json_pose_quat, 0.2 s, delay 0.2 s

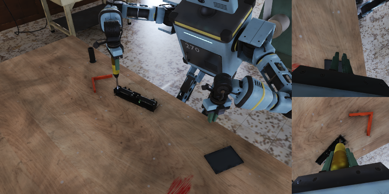R 511 -264 211, 0 0 -100, -37 -93 0, 35. L 416 276 122, -1 1 -100, -85 53 1, 11. Base. Camera 1111 494 879, -54 -49 -68, -67 74 1
{"right": {"position": [0.511, -0.264, 0.211], "rotation": [0.002, 0.982, -0.189, 0.001], "gripper": 0.035}, "left": {"position": [0.416, 0.276, 0.122], "rotation": [0.002, 0.486, -0.874, -0.004], "gripper": 0.011}, "base": [0.000, 0.000, 0.000]}

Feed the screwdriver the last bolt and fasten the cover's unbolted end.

{"right": {"position": [0.511, -0.264, 0.208], "gripper": 0.025}, "left": {"position": [0.417, 0.276, 0.122]}}
